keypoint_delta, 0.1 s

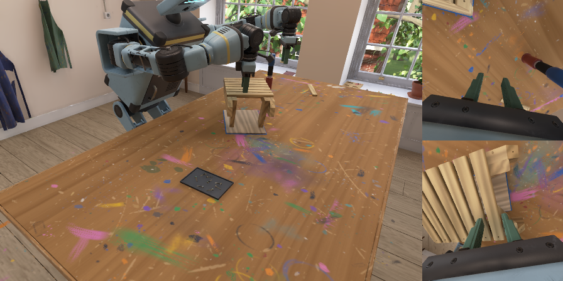R 145 361 1065, -1 98 18, 1 18 -98, 38. L 383 330 1400, 0 100 0, -1 0 100, 38. Base. Camera 563, 1 50 86, 100 -2 0

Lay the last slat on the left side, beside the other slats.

R500479499
